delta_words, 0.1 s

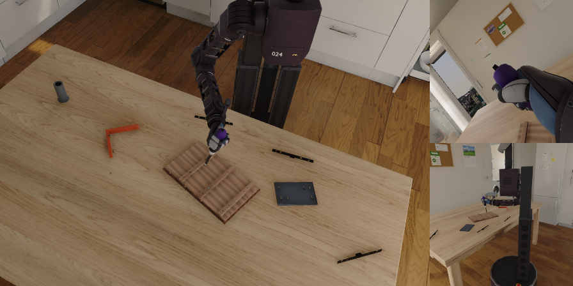R 102 996 764, 64 5 -77, -74 -25 -63, 0, tips 31 55 85, 16 28 61, 5 27 61, -7 24 57, -19 27 49. Base. Camera 1208, 4 79 62, 100 -6 0

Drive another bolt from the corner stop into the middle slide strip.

R right 22 up 9 near 18 tipnear 1 cw 4 tipright 10t497505498i501510482m500511485r499512490l501508493
